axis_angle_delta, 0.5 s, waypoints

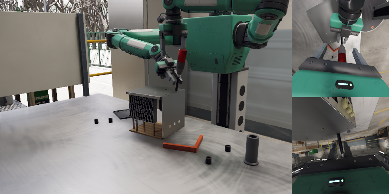R 499 112 231, 27 81 -52, -95 32 1, 24. L 505 97 353, -1 -1 -100, -94 33 0, 86. Camera 1343 864 438, -64 -73 -24, -75 67 -3

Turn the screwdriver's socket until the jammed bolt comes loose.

right position: 0.2 0.1 0.1; rotation: 0.03 -0.08 -1.00 17.4
left position: 0.0 0.1 0.0
